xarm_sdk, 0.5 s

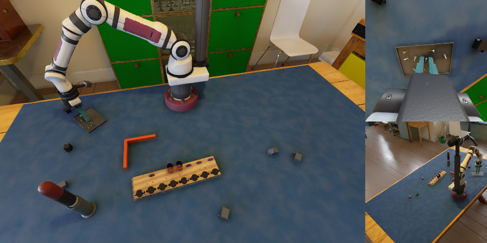R 44 -467 20, 0 0 -100, -86 -51 0, 11. Camera 654 -95 614, -63 9 -77, 18 98 -3
arm.set_servo_cartesian([44.2, -467.5, 19.5, 179.9, 0.1, -59.5])
arm.set_gripper_position(114)

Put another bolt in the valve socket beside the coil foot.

arm.set_servo_cartesian([43.4, -466.9, 16.5, 179.9, 0.1, -59.5])
arm.set_gripper_position(0)
